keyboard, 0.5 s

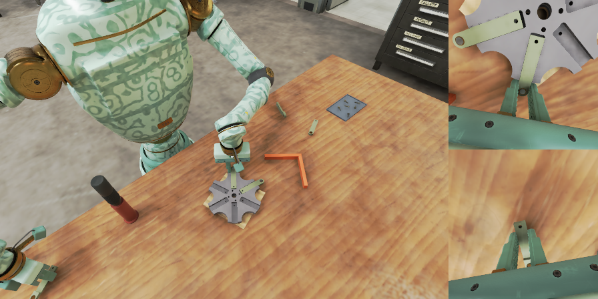R -544 684 121, 1 100 1, 97 0 -26, 17. L -18 684 447, 0 100 0, -100 0 0, 17. Base. Camera 712, -6 79 62, 100 7 0

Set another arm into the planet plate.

R> d64 r65 w19 i10 e20 l7 x17 L> f1 z15
